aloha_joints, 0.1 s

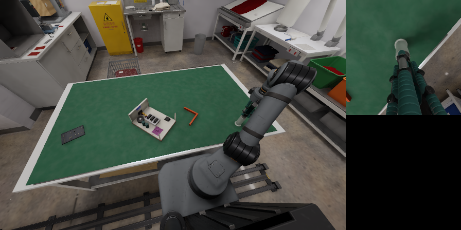R joints 68 -18 36 91 -17 63 -53, 376 -456 132, 0 1 -100, -25 -97 -1, 30. Torso joints 707. Base. Camera 13 153 772, 58 -13 -80, -22 -98 0
[1.193, -0.314, 0.621, 1.583, -0.297, 1.100, -0.925, 0.23, 0.707, 0.000, 0.000, 0.000]

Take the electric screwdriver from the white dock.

[1.189, -0.310, 0.601, 1.572, -0.313, 1.133, -0.931, 0.00, 0.707, 0.000, 0.000, 0.000]
